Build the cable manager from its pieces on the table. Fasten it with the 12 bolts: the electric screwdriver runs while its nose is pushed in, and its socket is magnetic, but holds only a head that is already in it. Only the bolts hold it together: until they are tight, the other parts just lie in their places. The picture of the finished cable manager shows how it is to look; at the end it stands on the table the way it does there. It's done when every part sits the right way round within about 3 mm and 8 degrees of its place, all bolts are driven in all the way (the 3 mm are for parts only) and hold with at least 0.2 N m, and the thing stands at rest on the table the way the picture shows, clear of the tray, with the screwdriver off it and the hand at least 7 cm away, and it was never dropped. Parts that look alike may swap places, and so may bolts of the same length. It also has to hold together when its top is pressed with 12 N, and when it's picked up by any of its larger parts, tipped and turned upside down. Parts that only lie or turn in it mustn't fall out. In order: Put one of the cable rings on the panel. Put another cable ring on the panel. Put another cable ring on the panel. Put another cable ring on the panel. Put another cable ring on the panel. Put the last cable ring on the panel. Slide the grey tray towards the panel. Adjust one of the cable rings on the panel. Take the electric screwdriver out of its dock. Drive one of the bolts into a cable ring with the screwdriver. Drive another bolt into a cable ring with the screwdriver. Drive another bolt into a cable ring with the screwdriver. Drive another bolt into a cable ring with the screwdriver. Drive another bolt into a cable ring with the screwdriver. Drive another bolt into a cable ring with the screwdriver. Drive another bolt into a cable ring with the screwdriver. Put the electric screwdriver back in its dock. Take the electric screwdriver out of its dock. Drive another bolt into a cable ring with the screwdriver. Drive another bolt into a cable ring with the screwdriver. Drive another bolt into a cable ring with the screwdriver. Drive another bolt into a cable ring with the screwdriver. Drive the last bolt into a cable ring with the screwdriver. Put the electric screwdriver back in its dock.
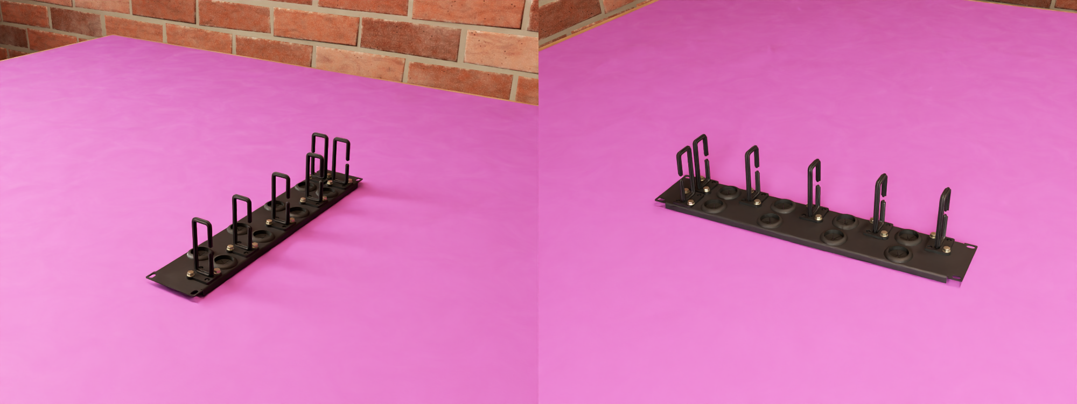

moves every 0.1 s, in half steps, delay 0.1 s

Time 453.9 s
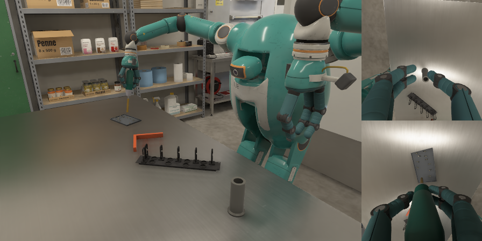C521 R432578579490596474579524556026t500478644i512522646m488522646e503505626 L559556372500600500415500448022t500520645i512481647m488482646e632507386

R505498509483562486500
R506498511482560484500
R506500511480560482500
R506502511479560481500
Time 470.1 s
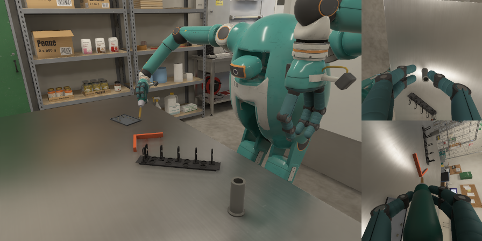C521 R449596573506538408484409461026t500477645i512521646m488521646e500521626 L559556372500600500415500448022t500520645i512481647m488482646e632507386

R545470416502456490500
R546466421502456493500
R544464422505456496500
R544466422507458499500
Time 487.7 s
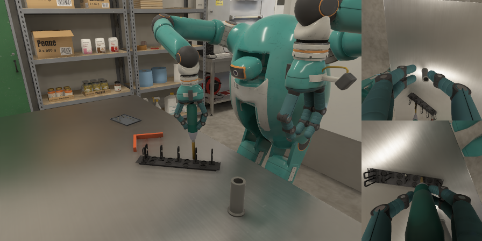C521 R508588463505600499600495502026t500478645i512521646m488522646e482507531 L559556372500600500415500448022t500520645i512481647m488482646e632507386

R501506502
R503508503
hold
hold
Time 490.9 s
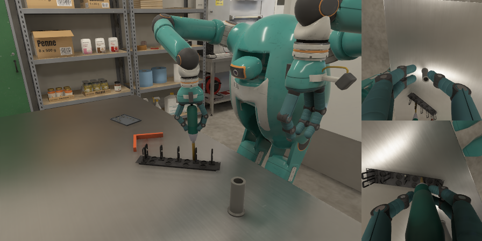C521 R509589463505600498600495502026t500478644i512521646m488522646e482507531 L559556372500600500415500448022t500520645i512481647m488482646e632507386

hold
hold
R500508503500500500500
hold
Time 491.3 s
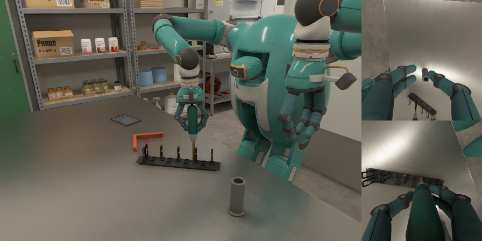C521 R509589463505600499600495503026t500478644i512522646m488522646e482507531 L559556372500600500415500448022t500520645i512481647m488482646e632507386

hold
hold
hold
hold
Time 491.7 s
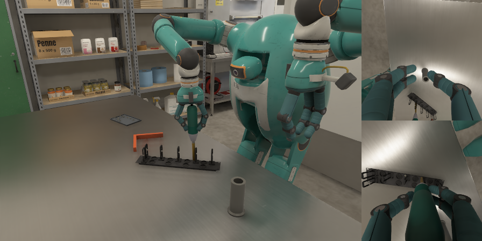C521 R508589463505600498600495502026t500478644i512522646m488522646e482507531 L559556372500600500415500448022t500520645i512481647m488482646e632507386

hold
R500506500
R500504500
R497500503500500497500
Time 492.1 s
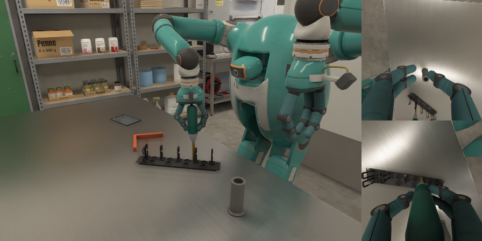C521 R508589463505600498600495502026t500478644i512522646m488522646e482507531 L559556372500600500415500448022t500520645i512481647m488482646e632507386

R493498504499500496500
R485498504498500488500
R478500505496500483500
R470504504494500477500
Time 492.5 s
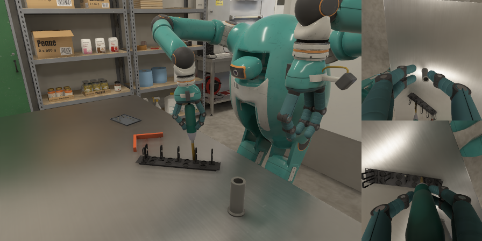C521 R506588464511599498599489502026t500478644i512522646m488522646e481508533 L559556372500600500415500448022t500520645i512481647m488482646e632507386

R465508505494500474500
R465510508496500473500
R466512510494500474500
R472510507495500478500
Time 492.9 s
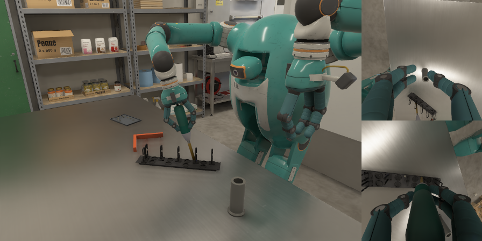C521 R500590465530595494595470503026t500478644i512522646m488522646e478515540 L559555372500600500415500448022t500520645i512481647m488482646e632507386

R481508505496500483500m500479492
R488502502497500490500
R493496501
R493490501500500500500
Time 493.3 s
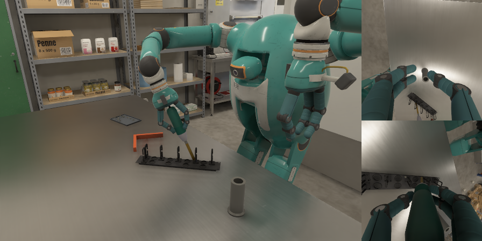C521 R496591466540591491592460504027t500478645i512522646m488522646e476521544 L559556372500600500415500448022t500520645i512481647m488482646e632507386

R490488503
R490490503
R490494500
R493496501
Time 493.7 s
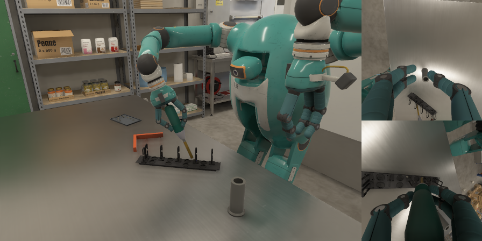C521 R494589466540591491592460504027t500478645i512522646m488522646e476520545 L559555372500600500415500448022t500520645i512481647m488482646e632507386

Ri500480492
hold
R500500500
hold
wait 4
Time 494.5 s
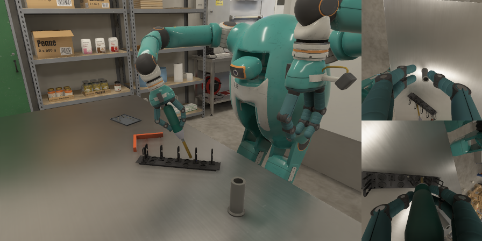C521 R493589466540591491592460504027t500478645i512521646m488522646e476520545 L559556372500600500415500448022t500520645i512481647m488482646e632507386

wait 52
Ri500479492
hold
hold
R502494499501500502500
R504488499502500506500m500480493
R512474498503500513500
R519460498504500520500
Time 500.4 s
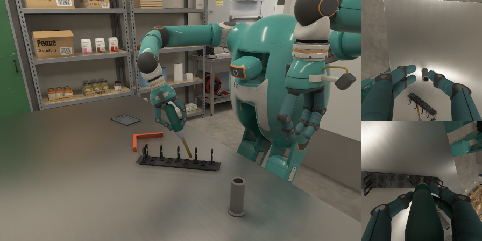C521 R494588466537593492593463503027t500478645i512521646m488522646e476519544 L559556372500600500415500448022t500520645i512481647m488482646e632507386

R526446497505498525500
R528438500504496527500
R521444513503492526500
R510460534502484522500
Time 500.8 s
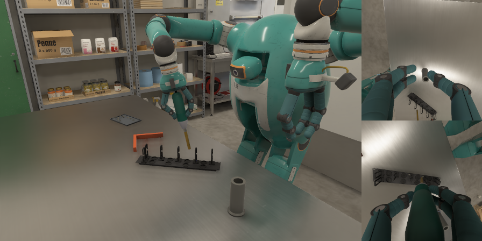C521 R499577466519598495598481505027t500478645i512522646m488522646e478507542 L559556372500600500415500448022t500520645i512481647m488482646e632507386

R492478556501476514500
R477492573498468507500
R466500585498462504500
R460504590498460504500
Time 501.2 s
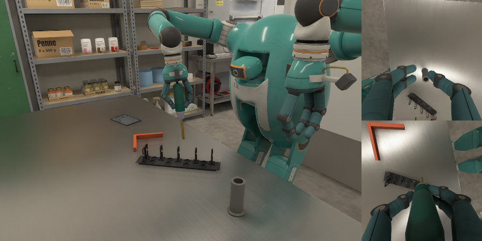C521 R496573479510599497597491524027t500478645i512522646m488522646e477501551 L559556372500600500415500448022t500520645i512481647m488482646e632507386

R456502588498458504500e496496589
R452500583498458504500
R451498582498458504500
R449496583500458503500
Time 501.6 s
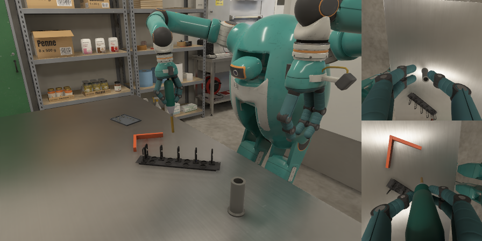C521 R486574498507600498585495553027t500478645i512522646m488522646e476501570 L559556372500600500415500448022t500520645i512481647m488482646e632507386

R448494582500460503500
R447494580500460503500
R447496580500460503500e522494570
R445498581500460503500
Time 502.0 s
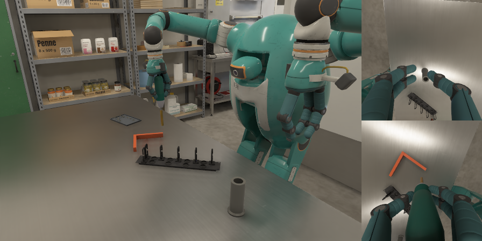C521 R475573515506600499565497576026t500478645i512522646m488522646e479501587 L559556372500600500415500448022t500520645i512481647m488482646e632507386

R444500580500460503500
R441498580498460504500
R441502577500462503500
R445504574500464503500
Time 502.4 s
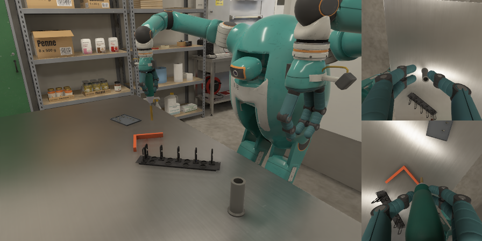C521 R461574535503600500538499593026t500478645i512521646m488522646e485501604 L559556372500600500415500448022t500520645i512481647m488482646e632507386

R446508576500464503500
R448510579500464503500e522496533
R448512582501464502500
R447512583501466502500
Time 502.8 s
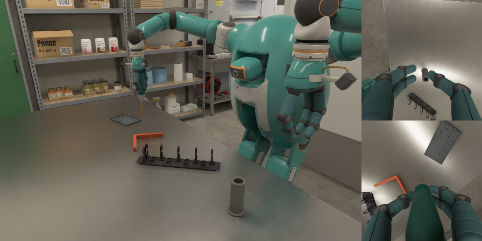C521 R449577552502600500512499599026t500478645i512521646m488522646e490501611 L559556372500600500415500448022t500520645i512481647m488482646e632508386

R447512580500468503500
R448518579500470503500
R459520567501474502500
R474520553501480502500
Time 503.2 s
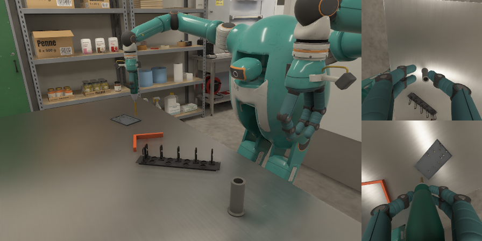C521 R440580566501600500493500600026t500478645i512521646m488522646e493502615 L559556372500600500415500448022t500520645i512481647m488482646e632508386

R488520536501486502500
R501522520501492502500
R506518508
R508512504
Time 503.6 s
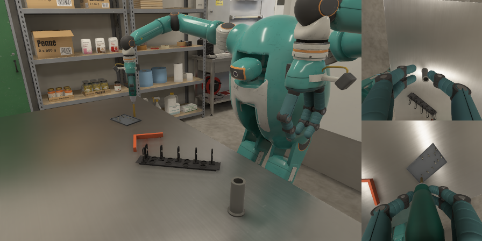C521 R438585573500600501483499599026t500478645i512521646m488522646e494504617 L559556372500600500415500448022t500520645i512481647m488482646e632508386

R506506501
hold
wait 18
R499498498
R494500499
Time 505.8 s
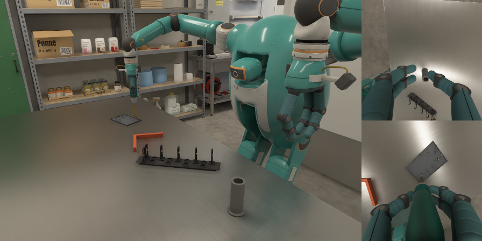C521 R438587574500600501484499599026t500478645i512521646m488522646e494504617 L559556372500600500415500448022t500520645i512481647m488482646e632508386

R490504500
R489506499
R490508498
R493508498503500500500
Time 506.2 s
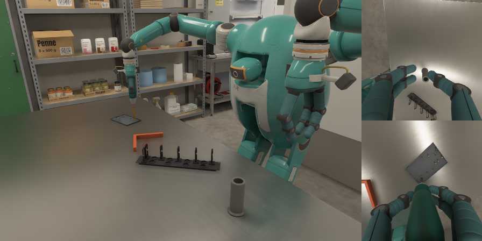C521 R437588573500600501484499599026t500478645i512521646m488522646e493505616 L559556372500600500415500448022t500520645i512481647m488482646e632508386

R497506500
R500504500500500500500
R500504500500496500500
R500502500500488500500
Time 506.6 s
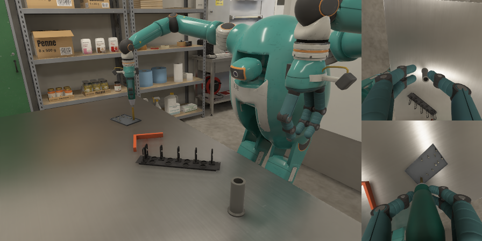C521 R436589573500600502484498599026t500478644i512521646m488522646e492506615 L559556372500600500415500448022t500520645i512481647m488482646e632508386

R500502500500472500500i500479491
R501500502500450500500
R501500502500430500500
R501502502500420500500
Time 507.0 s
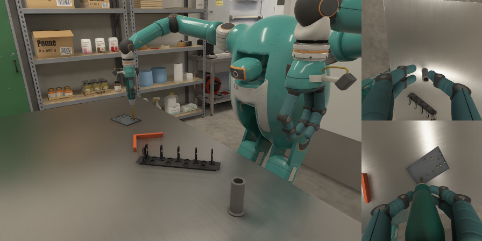C521 R436589573500600502457498590026t500478645i512521646m488522646e492506615 L559556372500600500415500448022t500520645i512481647m488482646e632508386

R500500500500426500500
R499500496500448500500
R496500493500468500500i500479492
R495500491500476500500
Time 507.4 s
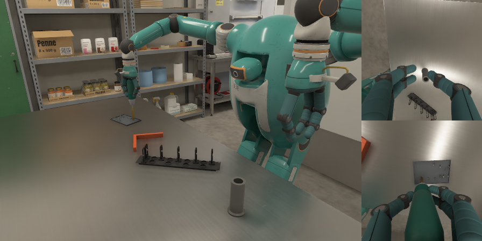C521 R436589573499600501423498564026t500478645i512521645m488522646e492506616 L559556372500600500415500448022t500520645i512481647m488482646e632508386

R494500487500480500500
R489500478500488500500
R485500469
R484500464
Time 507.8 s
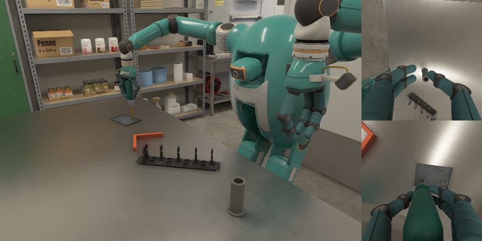C521 R434589570499600502415498552026t500478645i512521646m488522646e490507614 L559556372500600500415500448022t500520645i512481647m488482646e632508386

R486500467
R491500476
R493500485
hold
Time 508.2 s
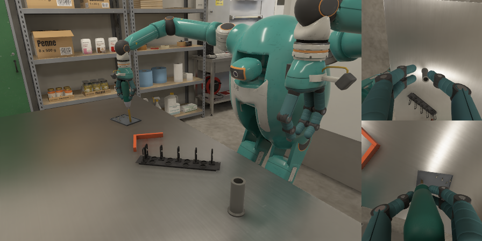C521 R431589563499600502415498552026t500478645i512521646m488522646e486509608 L559556372500600500415500448022t500520645i512481647m488482646e632508386

hold
hold
hold
Re506554516
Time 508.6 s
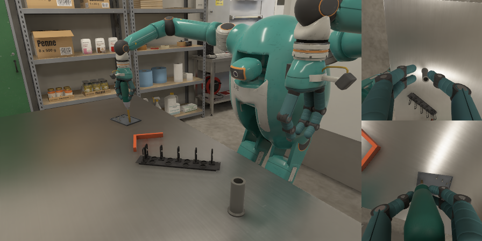C521 R431589563499600502415498552026t500478645i512522646m488522646e486509608 L559556372500600500415500448022t500520645i512481647m488482646e632508386

hold
hold
hold
hold
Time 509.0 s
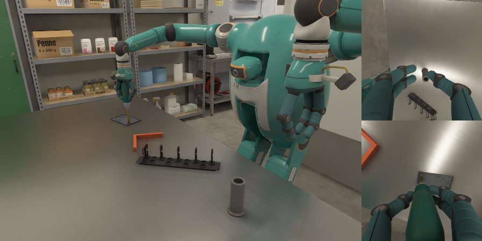C521 R431590563499600501415499552026t500478645i512522646m488522646e487516610 L559556372500600500415500448022t500520645i512481647m488482646e632507386

hold
hold
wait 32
R502496499
R503496497
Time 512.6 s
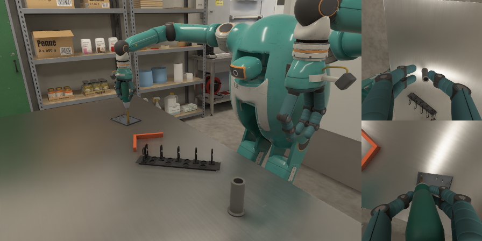C521 R431589563499600501415498552026t500478645i512522646m488522646e487516610 L559556372500600500415500448022t500520645i512481647m488482646e632507386

R506498495
R508500491
R509500492500496500500
R508500494500492500500
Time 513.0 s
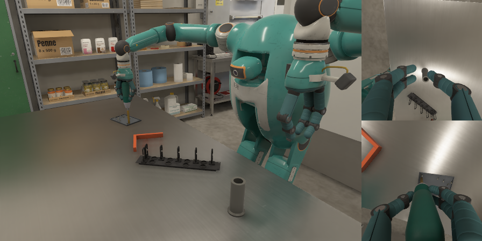C521 R432590562499600501415498552026t500478645i512522646m488522646e487516610 L559556372500600500415500448022t500520645i512481647m488482646e632507386

R506498498500486500500
R504498499500480500500
R501494502500478500500i500479491
R501490502500480500500
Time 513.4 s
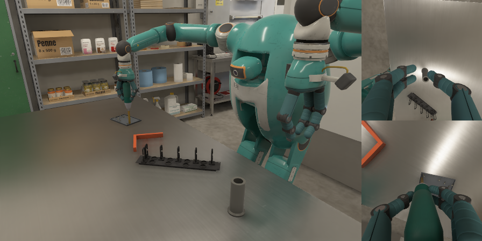C521 R433590561498600501409498541026t500478645i512522646m488522646e487516611 L559556372500600500415500448022t500520645i512481647m488482646e632507386

R503482503499486498500
R504472507499496498500
R502468512497510500500
R500470513496524501500
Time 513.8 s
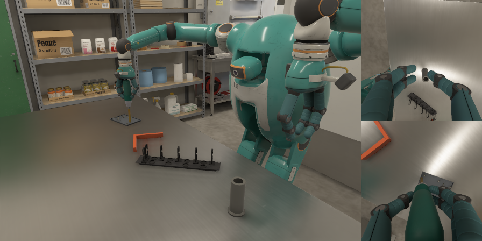C521 R434587562499600501406499534026t500478645i512521646m488522646e488514612 L559556372500600500415500448022t500520645i512481647m488482646e632507386

R497476515493538501500
R496482517491552502500
R494486518490560500500
R494488518489564499500
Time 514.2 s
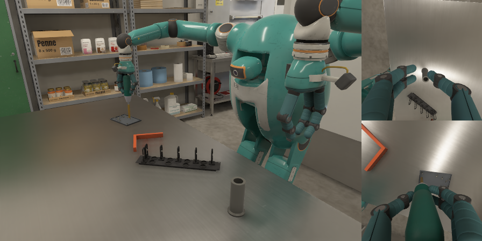C521 R433582565498600496418500558026t500478645i512521646m488522646e491512615 L559556372500600500415500448022t500520645i512481647m488482646e632507386

R494488518487566497500
R493488516487566497500
R493490516487564497500
R493492516486564496500
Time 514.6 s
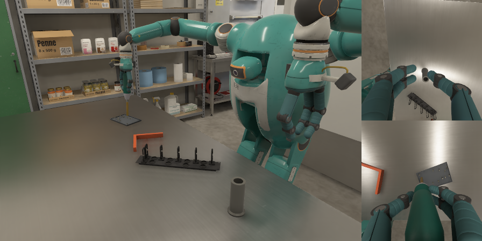C521 R431580568496599489455508589026t500478645i512521646m488522646e494509618 L559556372500600500415500448022t500520645i512481647m488482646e632507386

R491492515485566494500
R494492515485566494500
R496492514485564491500
R496492514484564490500
